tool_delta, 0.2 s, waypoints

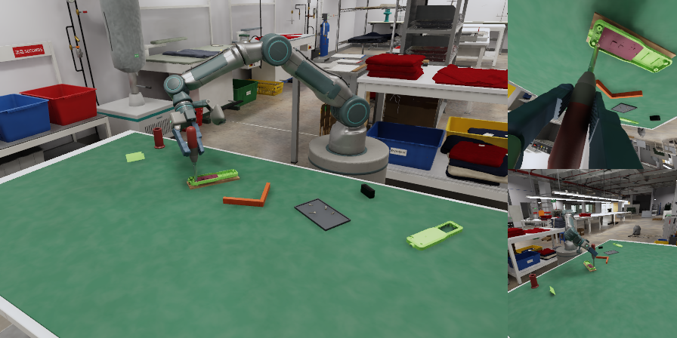R -196 449 1106, 34 72 -61, 87 0 49, 32. Base. Camera 588, -1 43 90, 100 2 0

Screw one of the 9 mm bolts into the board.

R502500502500499500488
